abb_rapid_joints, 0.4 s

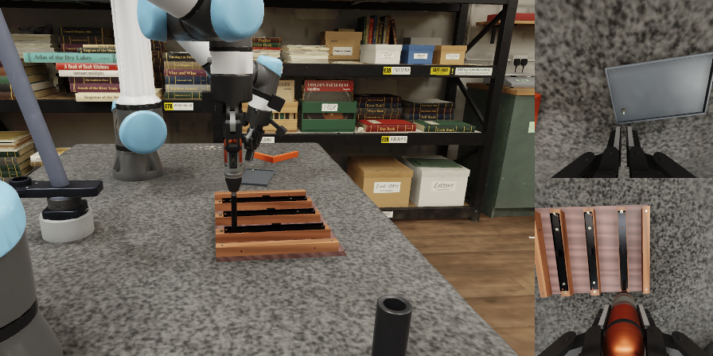R joints 33 -4 119 115 90 33, 345 -72 183, 1 -1 -100, 0 -100 1, 34. L joints -19 -1 136 125 99 138, 404 434 60, -20 8 -98, -41 -91 1, 6. Camera 337 -841 379, 9 95 -30, 100 -9 1
T_ROB_R: MoveAbsJ [33.4,-3.8,118.6,115.3,90.2,33.4], vmax, fine, tool0;
T_ROB_R: g_MoveTo 34.3;
T_ROB_L: MoveAbsJ [-18.9,-1.0,136.0,125.4,98.6,137.8], vmax, fine, tool0;
T_ROB_L: g_MoveTo 6.0;

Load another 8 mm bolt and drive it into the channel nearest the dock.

T_ROB_R: MoveAbsJ [33.4,-3.4,119.0,115.7,90.2,33.4], vmax, fine, tool0;
T_ROB_R: g_MoveTo 0.4;
T_ROB_L: g_MoveTo 8.0;
